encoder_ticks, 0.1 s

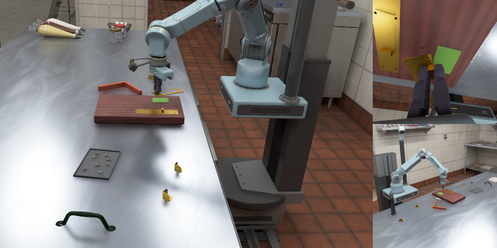R joints -66 48 -50 95 24 68 135, 505 312 91, 0 0 -100, 47 -88 0, 7. Torso joints 430. Base. Camera 566 1650 586, -12 -90 -43, -99 10 7
1296,2598,1478,3127,2320,2818,3586,7,430,0,0,2048

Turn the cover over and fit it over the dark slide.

1280,2635,1452,3073,2329,2869,3690,4,430,0,0,2048
